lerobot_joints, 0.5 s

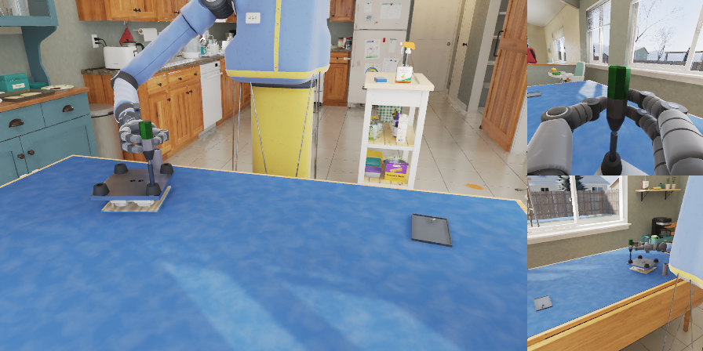R joints 23 49 -46 105 0 6 139, 845 -139 213, 70 72 0, 71 -70 1, 25, tips 0 -22 174, 15 26 179, -15 26 178. Torso joints 780. Base. Camera 1710 476 522, -88 -28 -38, -30 95 0
{"j1.pos": 23.2, "j2.pos": 48.8, "j3.pos": -46.5, "j4.pos": 104.7, "j5.pos": -0.1, "j6.pos": 6.1, "j7.pos": 138.9, "grip.pos": 17, "thumb_x.pos": 0.0, "thumb_y.pos": -22.1, "thumb_z.pos": 174.5, "index_x.pos": 15.2, "index_y.pos": 25.8, "index_z.pos": 178.7, "middle_x.pos": -15.2, "middle_y.pos": 25.6, "middle_z.pos": 178.5, "t1.pos": 779.8, "forward.pos": 0.0, "left.pos": 0.0, "turn_left.pos": 0.0}

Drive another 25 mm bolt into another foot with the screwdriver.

{"j1.pos": 23.1, "j2.pos": 48.6, "j3.pos": -46.5, "j4.pos": 104.3, "j5.pos": -0.1, "j6.pos": 6.4, "j7.pos": 138.6, "grip.pos": 7, "thumb_x.pos": 0.0, "thumb_y.pos": 5.9, "thumb_z.pos": 161.4, "index_x.pos": 15.2, "index_y.pos": 0.2, "index_z.pos": 169.3, "middle_x.pos": -15.2, "middle_y.pos": 1.8, "middle_z.pos": 169.6, "t1.pos": 779.7, "forward.pos": 0.0, "left.pos": 0.1, "turn_left.pos": 0.0}
